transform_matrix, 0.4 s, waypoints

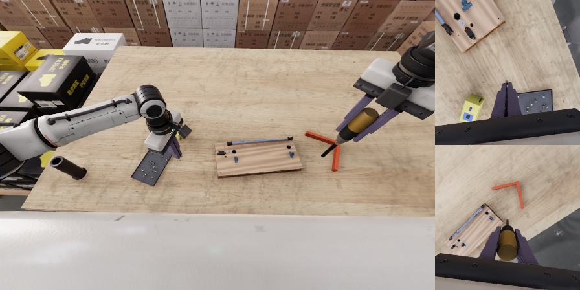R 404 -342 234, -1 0 -100, -71 -71 1, 34. L 429 151 48, 0 -4 -100, -94 34 -2, 2. Base. Camera 139 1 595, 52 1 -86, 1 -100 0
right matrix: 0.706 -0.709 -0.007 0.404 -0.709 -0.706 -0.003 -0.342 -0.003 0.007 -1.000 0.234; gripper: 0.034
left matrix: -0.339 -0.941 0.002 0.429 -0.940 0.339 -0.041 0.151 0.038 -0.015 -0.999 0.048; gripper: 0.002
base: 0.000 0.000 0.000

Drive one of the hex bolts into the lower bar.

right matrix: 0.859 -0.512 0.000 0.414 -0.512 -0.859 0.000 -0.268 -0.001 0.000 -1.000 0.238; gripper: 0.024
left matrix: -0.316 -0.942 -0.110 0.381 -0.806 0.328 -0.493 -0.006 0.501 -0.067 -0.863 0.063; gripper: 0.003
